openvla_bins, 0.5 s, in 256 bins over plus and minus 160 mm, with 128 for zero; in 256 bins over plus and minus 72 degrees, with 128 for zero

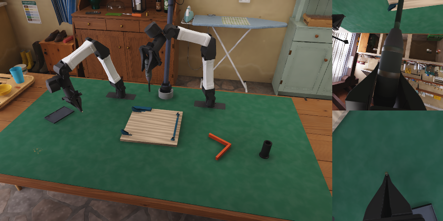R -474 -2 1404, 27 89 37, -68 45 -58, 1. L -106 -209 1310, -50 82 -28, 81 34 -47, 35. Camera 916, 0 -82 -58

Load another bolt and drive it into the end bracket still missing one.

208 130 106 117 114 100 0 128 128 128 128 128 128 85
